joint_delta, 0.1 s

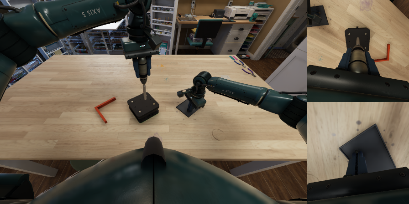R joints 69 41 -84 88 -105 82 -62, 495 -211 775, 0 1 -100, 94 33 0, 3. L joints 103 19 -85 85 -78 100 -92, 468 41 1037, 0 -1 -100, -34 94 0, 33. Torso joints 344. Base. Head 0 48. Camera 108 0 1270, 67 0 -74, 0 -100 0

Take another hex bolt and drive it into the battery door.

R498501499501498498501503 L501500501499500501500467 B500500500 E500500
